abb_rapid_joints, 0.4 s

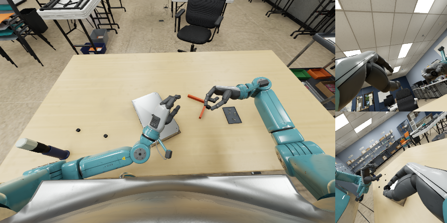R joints 30 32 -13 78 114 -94 0, 403 -179 977, -70 68 -21, 70 71 -4, 6, tips 16 31 124, 15 61 125, 6 44 67. L joints 24 28 -74 114 -97 -46 125, 399 -47 1005, 73 -65 -22, -30 -1 -95, 19, tips 15 -23 124, 15 -71 125, 6 -43 74. Torso joints 326. Base. Head -1 58. Camera 131 -1 1368, 53 -1 -85, -2 -100 0
T_ROB_R: MoveAbsJ [29.9,32.1,-13.2,78.4,114.1,-94.5,0.2], vmax, fine, tool0;
T_ROB_R: g_MoveTo 6.2;
T_ROB_R: Set_thumb [15.8,31.4,124.3];
T_ROB_R: Set_index [15.5,61.1,125.1];
T_ROB_R: Set_middle [6.1,44.1,67.3];
T_ROB_L: MoveAbsJ [24.3,27.8,-74.1,114.4,-96.7,-45.7,124.7], vmax, fine, tool0;
T_ROB_L: g_MoveTo 18.9;
T_ROB_L: Set_thumb [15.1,-23.1,124.2];
T_ROB_L: Set_index [15.4,-70.5,125.0];
T_ROB_L: Set_middle [6.2,-43.5,74.0];
Set_torso [326.5];
Set_base [0.0,0.0,0.0];
Set_head [-1.2,57.7];

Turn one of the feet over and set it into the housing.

T_ROB_R: MoveAbsJ [30.2,26.0,-14.0,79.4,117.0,-87.5,14.1], vmax, fine, tool0;
T_ROB_R: g_MoveTo 0.0;
T_ROB_R: Set_thumb [14.8,35.5,123.3];
T_ROB_R: Set_index [16.5,56.1,124.1];
T_ROB_R: Set_middle [6.1,44.1,67.5];
T_ROB_L: MoveAbsJ [31.3,26.0,-78.5,107.8,-108.9,-46.9,138.3], vmax, fine, tool0;
T_ROB_L: Set_thumb [14.9,-23.6,124.0];
T_ROB_L: Set_index [14.5,-70.6,125.5];
T_ROB_L: Set_middle [6.1,-43.5,74.1];
Set_base [0.0,-0.2,0.0];
